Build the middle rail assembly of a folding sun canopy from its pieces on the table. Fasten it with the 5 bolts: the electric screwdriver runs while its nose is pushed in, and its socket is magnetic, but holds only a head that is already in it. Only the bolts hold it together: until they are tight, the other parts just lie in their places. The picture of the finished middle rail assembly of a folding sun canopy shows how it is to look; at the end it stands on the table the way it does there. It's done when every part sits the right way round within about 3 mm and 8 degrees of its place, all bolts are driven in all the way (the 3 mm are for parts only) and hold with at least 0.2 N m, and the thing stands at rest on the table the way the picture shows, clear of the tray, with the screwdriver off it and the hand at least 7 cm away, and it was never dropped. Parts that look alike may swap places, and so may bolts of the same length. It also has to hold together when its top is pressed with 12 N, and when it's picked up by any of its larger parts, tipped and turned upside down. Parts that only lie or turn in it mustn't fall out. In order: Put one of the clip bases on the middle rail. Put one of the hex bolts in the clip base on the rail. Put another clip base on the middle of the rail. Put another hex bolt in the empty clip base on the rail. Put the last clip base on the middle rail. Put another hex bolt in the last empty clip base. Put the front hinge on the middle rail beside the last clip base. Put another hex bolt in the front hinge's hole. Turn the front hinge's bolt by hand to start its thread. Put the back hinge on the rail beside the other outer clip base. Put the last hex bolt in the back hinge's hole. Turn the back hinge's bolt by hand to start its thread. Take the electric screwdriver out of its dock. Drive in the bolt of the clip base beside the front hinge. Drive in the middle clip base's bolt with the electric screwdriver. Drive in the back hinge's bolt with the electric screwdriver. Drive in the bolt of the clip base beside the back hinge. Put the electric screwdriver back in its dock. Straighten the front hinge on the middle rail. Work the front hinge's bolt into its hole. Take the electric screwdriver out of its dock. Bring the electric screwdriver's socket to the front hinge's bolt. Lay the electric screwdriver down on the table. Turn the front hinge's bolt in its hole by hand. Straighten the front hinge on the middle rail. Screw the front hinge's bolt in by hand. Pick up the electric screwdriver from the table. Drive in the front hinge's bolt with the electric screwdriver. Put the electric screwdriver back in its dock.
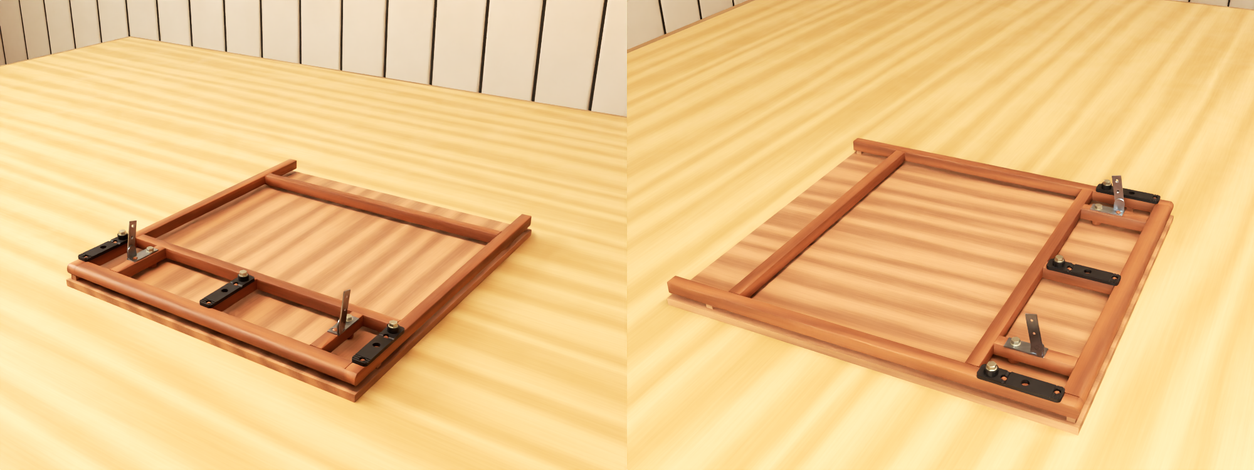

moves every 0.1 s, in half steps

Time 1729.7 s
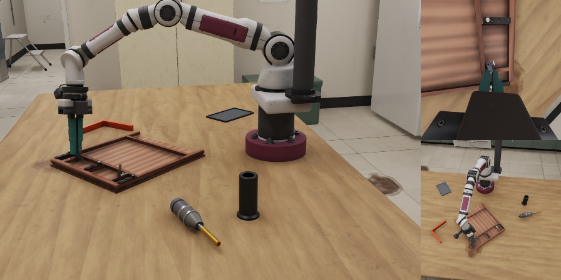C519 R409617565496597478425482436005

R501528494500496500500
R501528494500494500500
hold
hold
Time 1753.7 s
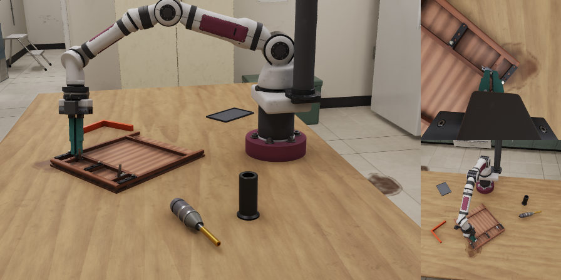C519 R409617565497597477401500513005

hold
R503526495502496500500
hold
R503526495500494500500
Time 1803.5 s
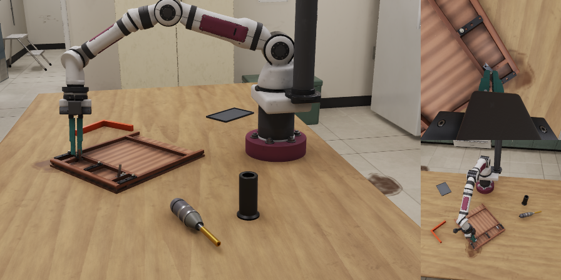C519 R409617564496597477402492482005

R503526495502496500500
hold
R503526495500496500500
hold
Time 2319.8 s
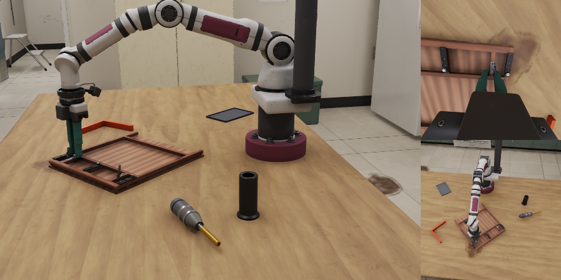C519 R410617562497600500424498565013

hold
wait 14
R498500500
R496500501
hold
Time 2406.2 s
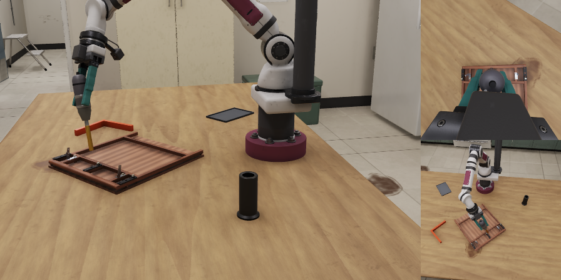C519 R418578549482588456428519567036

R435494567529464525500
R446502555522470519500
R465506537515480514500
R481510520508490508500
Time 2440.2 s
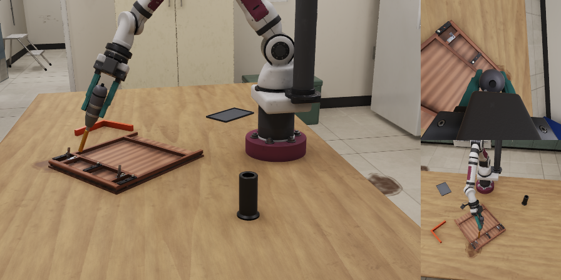C519 R427585553461584463408461506036

R575464443498480491500
R585462435498476489500
R587462434499474487500
R589466432499474487500
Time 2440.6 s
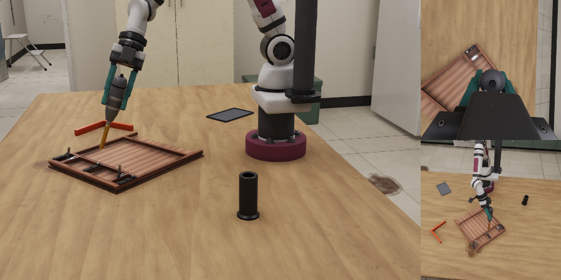C519 R443577540473587458406467491036

R589468432499474487500
R591470435499474487500
R593472435499474487500
R595474435501474488500
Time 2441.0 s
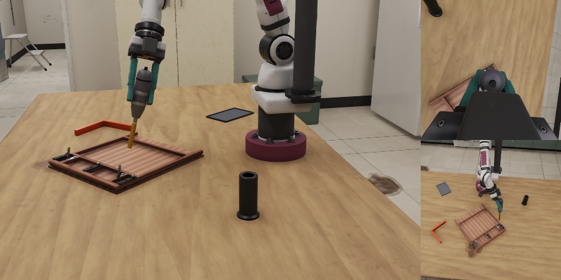C519 R462572526488588454407474475036

R595476435503474488500
R593476433503474488500
R591478433503472486500
R592480431503472486500
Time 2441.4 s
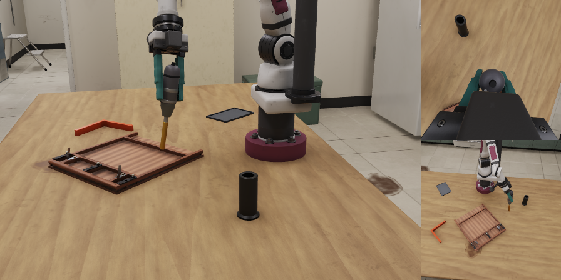C519 R481567513503590457411483457036

R594482431503474488500
R595484433504474491500
R595486435505474489500
R593488433505474489500
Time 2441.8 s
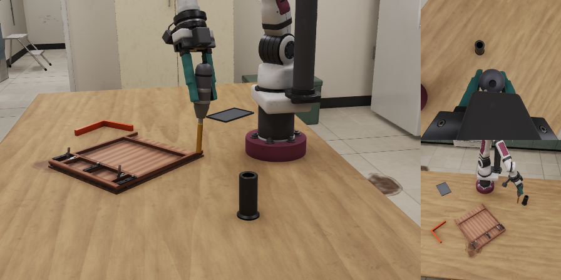C519 R500564499517591463420490441036

R591488433507474489500
R586492436506476491500
R579500442506478493500
R562510453503482495500
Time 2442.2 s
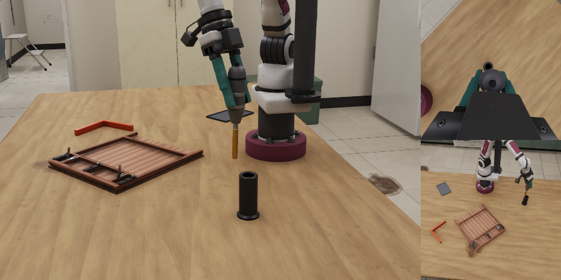C519 R517564486526592471430498428036

R544516467501488494500
R523516481501494496500
R508514492
R503508497
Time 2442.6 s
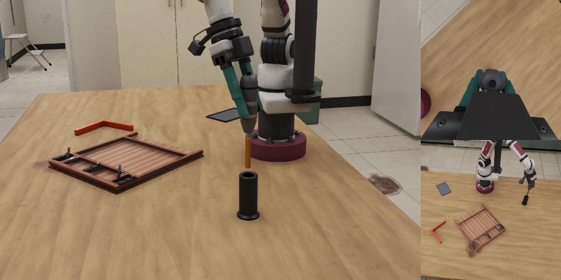C519 R521567482529592473433500426036

hold
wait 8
R500500500
R498506500
R500514500
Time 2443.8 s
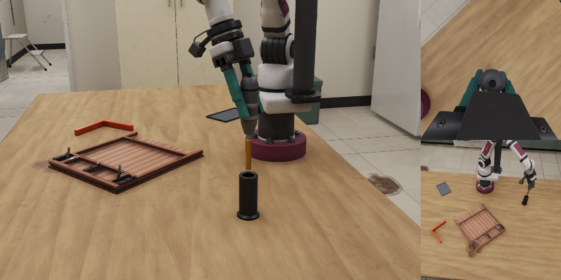C519 R521568482529592473433500426036

R500528500
R500538500
R500548502
R500550502
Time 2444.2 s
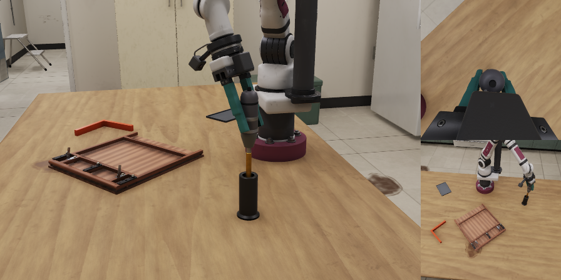C519 R521576482529592473433500426036

R500550502
R500544500
R502538502
R500528500
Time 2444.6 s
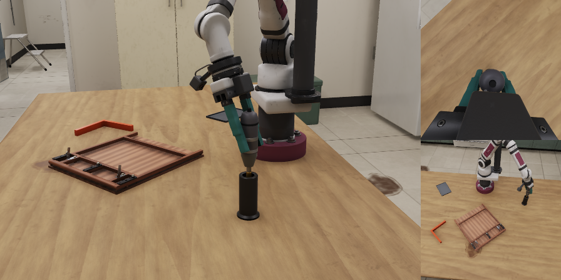C519 R521586482529592473433500426036

R500516500
R500506500
R500502500
hold
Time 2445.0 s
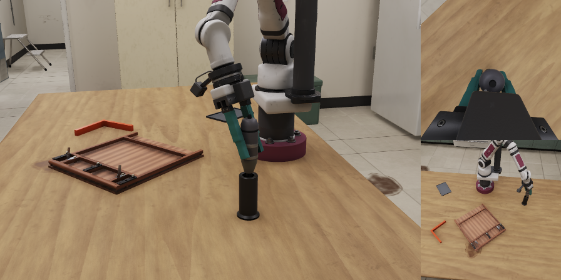C519 R521589482529592473433500426036

R500498500
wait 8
R500500502
R498504500
R498506500
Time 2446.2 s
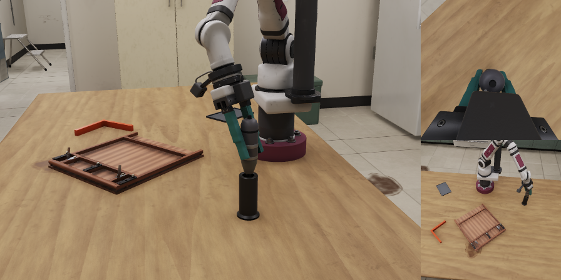C519 R521589482529592473433500426036

R500506500
R500506502
R500506500
R498506500
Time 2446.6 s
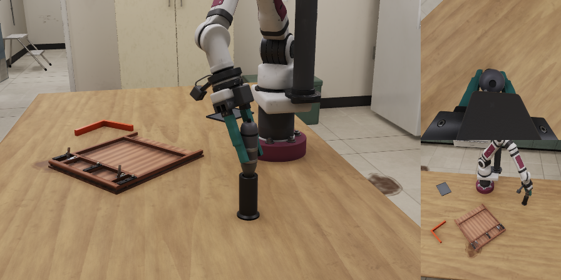C519 R521591482529592473433500426036

R500506500
R500506500
R500506500
R500506500
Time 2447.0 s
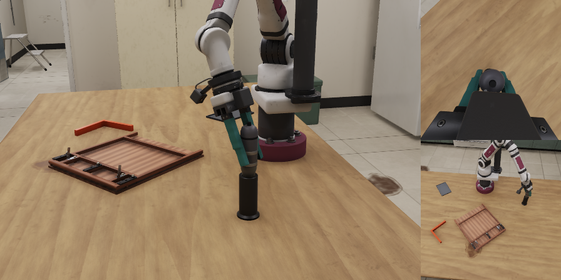C519 R521593482529592473433500426036

R500506500
R500498500
hold
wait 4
R500500498500500500530
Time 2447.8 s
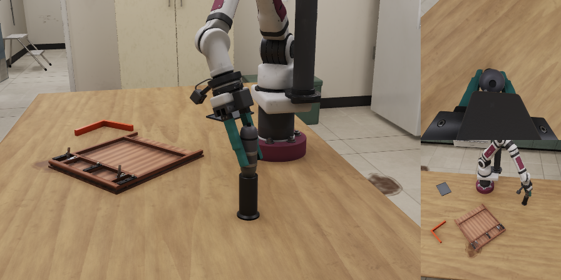C519 R521593482529592473433500426036

hold
hold
hold
hold
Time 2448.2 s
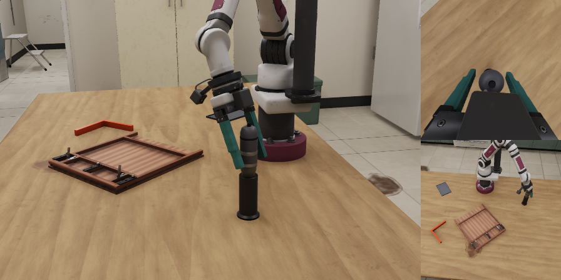C519 R521593482529592473433500426066

hold
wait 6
R500496502
R497488503
R495476505
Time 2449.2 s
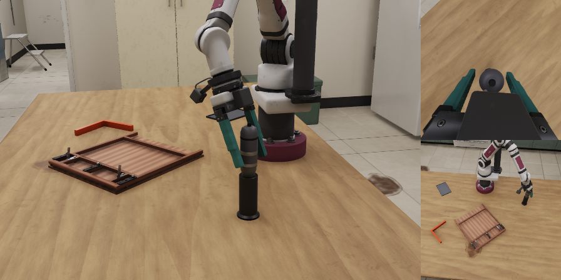C519 R521592483529592473433500426066

R490464506
R485450511
R482438514
R484434515
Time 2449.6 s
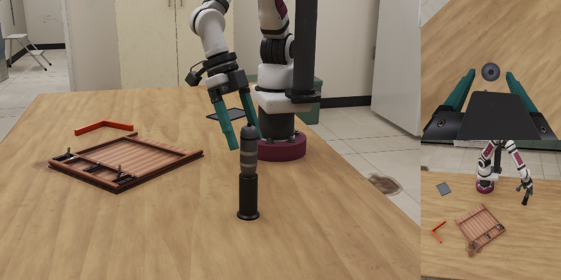C519 R518582485529592473433499426066

R488432509
R492434506
R495442503
R500456502
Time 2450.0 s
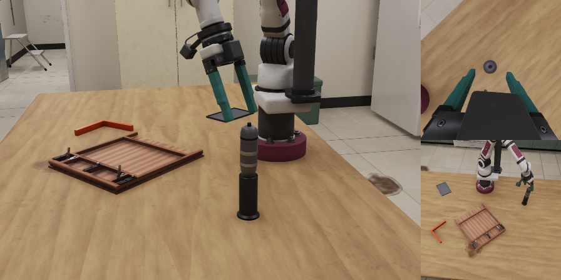C519 R516568486529592473433499426066

R500472500
R500484500
hold
hold
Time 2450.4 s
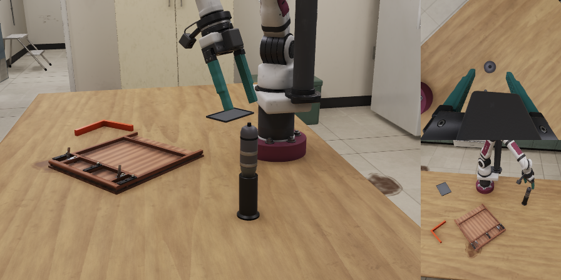C519 R516564486529592473433499426066

hold
hold
hold
hold
